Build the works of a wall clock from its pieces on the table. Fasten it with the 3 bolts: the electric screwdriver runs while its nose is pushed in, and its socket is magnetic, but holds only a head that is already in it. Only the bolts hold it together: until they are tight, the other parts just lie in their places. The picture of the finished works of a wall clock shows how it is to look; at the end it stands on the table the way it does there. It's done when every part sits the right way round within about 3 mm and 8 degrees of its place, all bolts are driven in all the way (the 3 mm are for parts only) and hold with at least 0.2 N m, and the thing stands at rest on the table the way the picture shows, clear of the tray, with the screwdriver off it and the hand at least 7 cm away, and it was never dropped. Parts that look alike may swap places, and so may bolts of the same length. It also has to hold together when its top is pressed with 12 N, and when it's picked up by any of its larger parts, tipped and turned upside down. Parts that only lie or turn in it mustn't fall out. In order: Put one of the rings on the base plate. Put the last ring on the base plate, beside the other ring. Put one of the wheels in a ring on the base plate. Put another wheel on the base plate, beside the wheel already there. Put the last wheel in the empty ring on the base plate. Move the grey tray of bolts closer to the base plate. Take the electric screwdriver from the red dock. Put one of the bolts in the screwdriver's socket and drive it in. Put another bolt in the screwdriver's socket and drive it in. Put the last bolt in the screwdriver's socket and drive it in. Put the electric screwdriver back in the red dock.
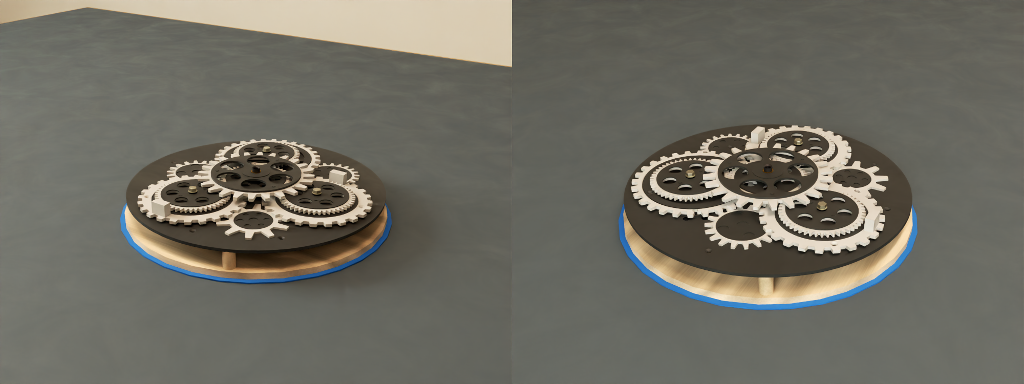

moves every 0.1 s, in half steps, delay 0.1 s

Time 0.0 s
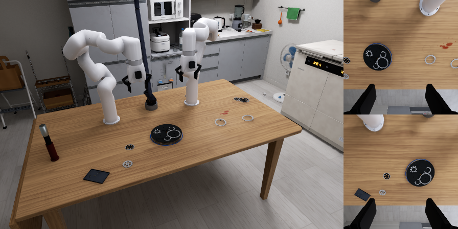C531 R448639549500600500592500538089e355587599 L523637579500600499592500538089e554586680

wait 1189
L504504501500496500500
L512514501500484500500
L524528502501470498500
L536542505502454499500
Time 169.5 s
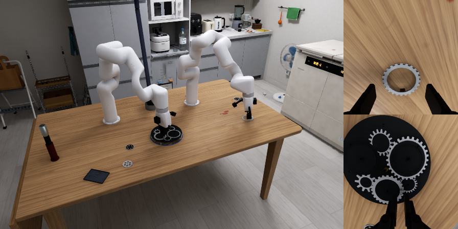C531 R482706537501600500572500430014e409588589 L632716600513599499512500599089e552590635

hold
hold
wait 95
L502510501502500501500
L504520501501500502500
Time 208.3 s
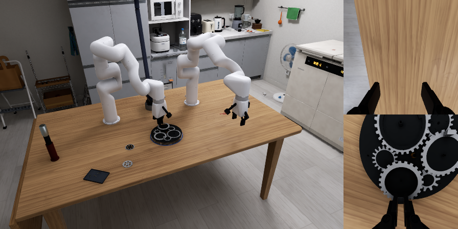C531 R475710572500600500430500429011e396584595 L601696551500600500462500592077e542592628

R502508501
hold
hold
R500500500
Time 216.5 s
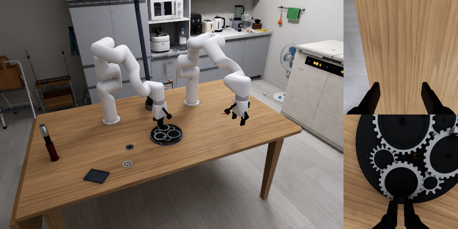C531 R475713572500600500431500428011e398584593 L601696551500600500462500592077e542592628

R500504500
R498506499
hold
R498504499
R498502499
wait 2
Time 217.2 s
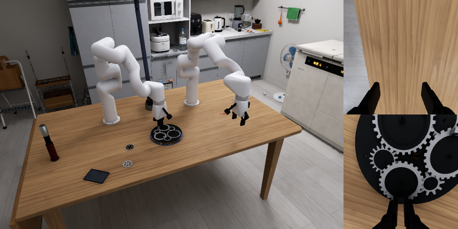C531 R475713572501600499431500428011e398584593 L601696551500600500462500592077e542592628

R500502500
hold
R500502500
hold
hold
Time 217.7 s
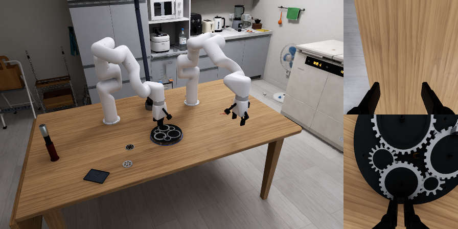C531 R475713572501600500431500428011e398584593 L601696551500600500462500592077e542592628

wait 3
R500502500500500500514
R500502500500500500508
hold
hold
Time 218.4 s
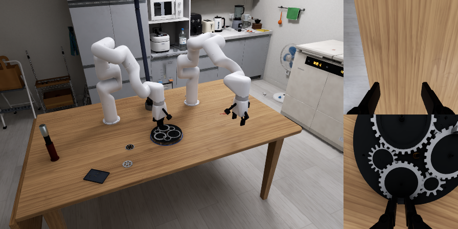C531 R475714572501600500431500428021e399584593 L601696551500600500462500592077e542592628

hold
hold
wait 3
R500490500
R500478500
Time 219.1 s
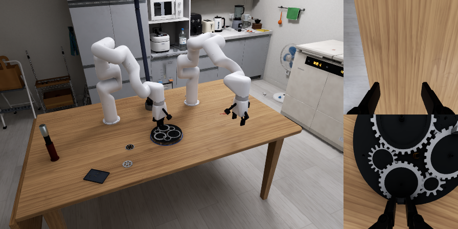C531 R475714572501600500431500428019e399584593 L601696551500600500462500592077e542592628

R500468500
R500466500
R500470500500500500500
R502478501
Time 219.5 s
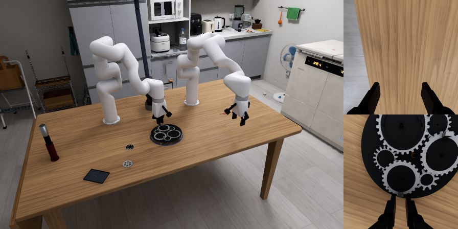C531 R474708572501600500431500428019e395583597 L601696551500600500462500592077e542592628

R500488500
hold
R500500500
hold
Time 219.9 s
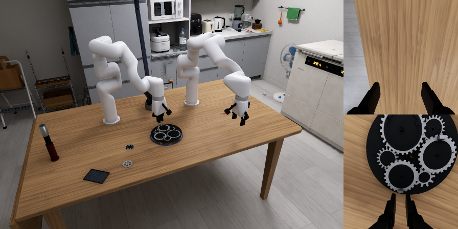C531 R475705572501600500431500428019e393583599 L601696551500600500462500592077e542592628

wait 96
R497500497500502500540
R487500486498510499540
R474502473496522499540
R460504454494536500540
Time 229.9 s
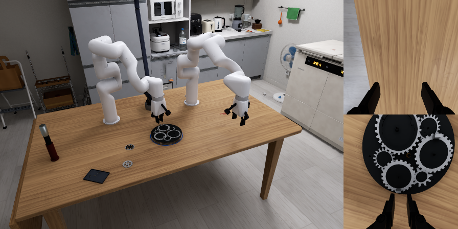C531 R474705571501600499429500430024e393583600 L601696551500600500462500592077e542592628

R447508441492548500500
R440508428490556499500
R436508427490560499500
R432504422490564499500
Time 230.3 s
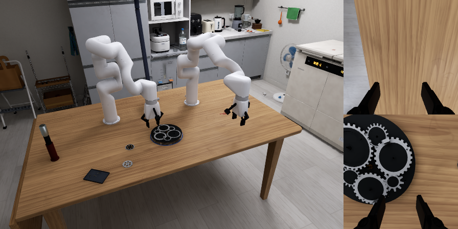C531 R462707558499600492408497462064e390582602 L601696551500600500462500592077e542592628

R431502426490564499500
R427504423490564499500
R427508425490562499500
R427510425490562499500
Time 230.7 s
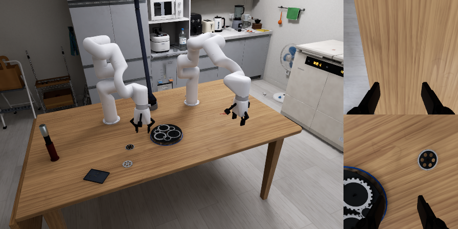C531 R447707541495599487400496508064e388582602 L601696551500600500462500592077e542592628

R427510423489564501500
R434510429489560501500
R444514440490550499500
R456522453492538500500
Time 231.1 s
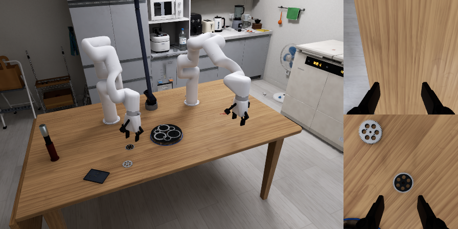C531 R433710526488598483414498550064e389582597 L601696551500600500462500592077e542592628

R471530470496526501500
R490528485498512501500
R495524495
R502512501498500499500
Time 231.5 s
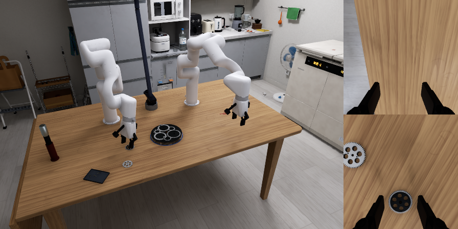C531 R428716521485597483423499564064e389584588 L601696551500600500462500592077e542592628

hold
hold
hold
hold
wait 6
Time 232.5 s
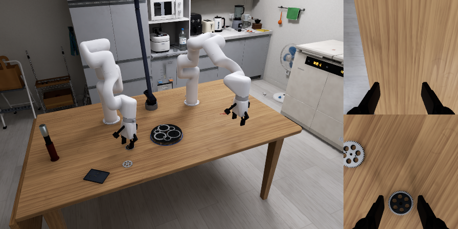C531 R428717521486597482423500564064e390584587 L601696551500600500462500592077e542592628

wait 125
R500506500
R502512501
R501518502502502501500
R501516502
R499516502
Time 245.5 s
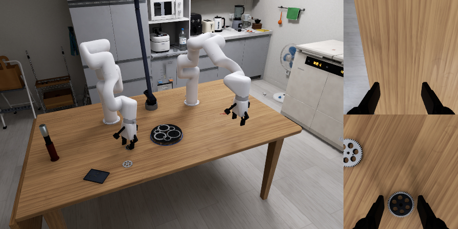C531 R428719521485597483423500564064e390584584 L601696551500600500462500592077e542592628

R502514501
R500514500
R499512502
R498514501
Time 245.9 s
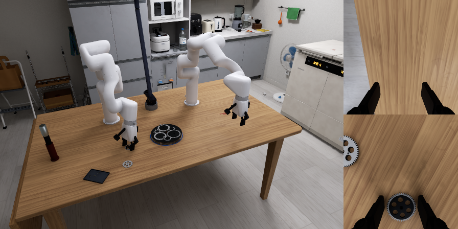C531 R428721521485597483423500564065e391585582 L601696551500600500462500592077e542592628

R498512501501500498497
hold
R497512503498500499490
R499510502
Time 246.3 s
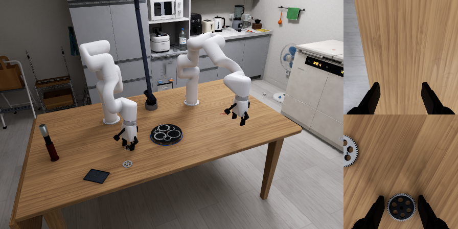C531 R428721521486598484424499564066e391585581 L601696551500600500462500592077e542592628

R499510502498500499490
R497512503500500500490
R497512503500500500495
hold
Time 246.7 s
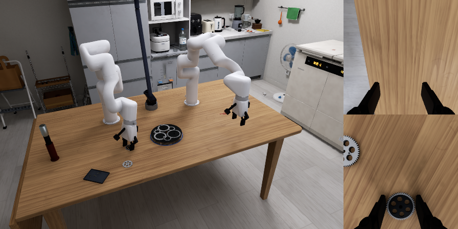C531 R428720521486598483423500564057e391585582 L601696551500600500462500592077e542592628

R498510501498500501495
hold
R498510501500500500500
hold
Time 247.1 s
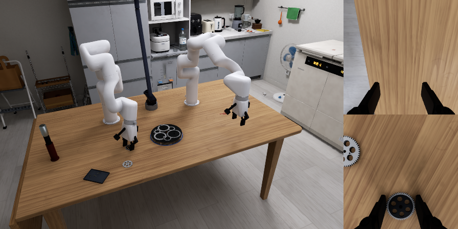C531 R428720521485597483423500564057e391585582 L601696551500600500462500592077e542592628

R498512501
hold
hold
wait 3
Re515502500
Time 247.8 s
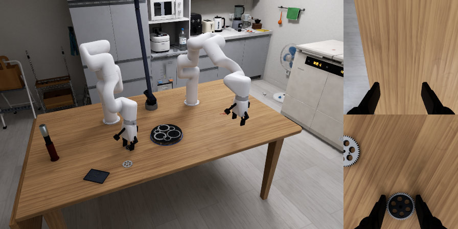C531 R428720521486598483423500564057e391585582 L601696551500600500462500592077e542592628

R498510501
R498500501
R498488501
R498478501
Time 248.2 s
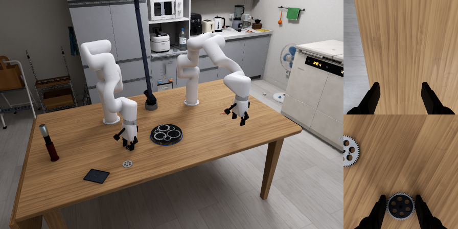C531 R428720521486598483423500564057e392585583 L601696551500600500462500592077e542592628

R500474500
R498486501
hold
hold
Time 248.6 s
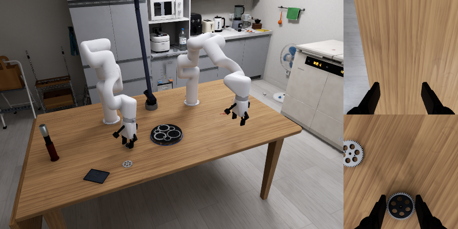C531 R428716521486597483423500564057e390584588 L601696551500600500462500592077e542592628

hold
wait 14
R500496500
R502482501
R510468503500504500500
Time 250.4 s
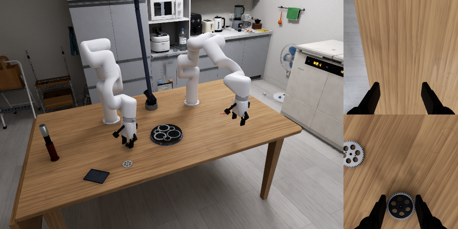C531 R428716521486597483423500564057e390584588 L601696551500600500462500592077e542592628

R528462512500514500500
R548466523500524500500
R572472531500534500500
R585482539502542501500
